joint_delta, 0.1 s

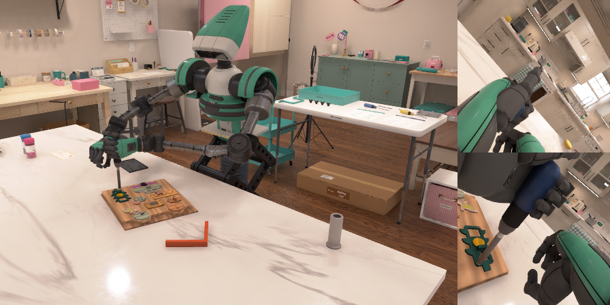R joints 54 43 -56 95 39 -39 25, 634 -120 96, 31 16 -94, 84 41 35, 3, tips 17 34 106, 18 60 108, 6 43 74, -10 40 66, -22 39 59. L joints 54 18 -66 88 138 38 -2, 640 -97 221, 52 -85 4, -85 -53 -2, 0, tips 66 -95 79, 21 -39 76, 5 -38 75, -11 -33 70, -28 -42 73. Torso joints 229. Base. Camera 1405 1267 713, -70 -63 -34, -68 74 2

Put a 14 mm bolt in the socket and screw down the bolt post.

R500500500501500499500499t500500500i500500500m500500499r500500500l500500500 L502502499504508503493500t498500500i500499495m500498493r500498495l500500498 B500500500
